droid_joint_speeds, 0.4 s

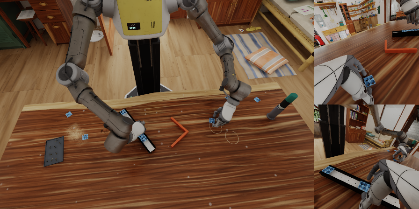R joints 61 27 -62 65 108 -91 -72, 589 -94 72, -28 -15 -95, -53 85 2, 24, tips 15 22 122, 17 78 124, 7 47 80, -11 43 71. L joints 5 43 -10 101 66 -60 -1, 548 362 10, -14 -34 -93, -94 34 1, 22, tips 15 -24 122, 17 -78 124, 7 -47 80, -11 -43 71. Torso joints 764. Base. Camera 975 4 869, -56 4 -83, 10 99 -2

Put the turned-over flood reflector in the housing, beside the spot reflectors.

[0.00, 0.00, 0.00, 0.00, 0.00, 0.00, 0.00, 0.77, 0.000, 0.000, 0.000, 0.000, 0.000, 0.000, 0.000, 0.000, 0.000, 0.000, 0.000, 0.000, 0.00, -0.01, -0.01, -0.01, -0.03, 0.01, 0.01, 0.81, 0.000, -0.007, 0.000, 0.000, 0.010, 0.000, 0.000, 0.000, 0.000, 0.000, 0.000, 0.000, 0.000, 0.000, 0.000, 0.000]
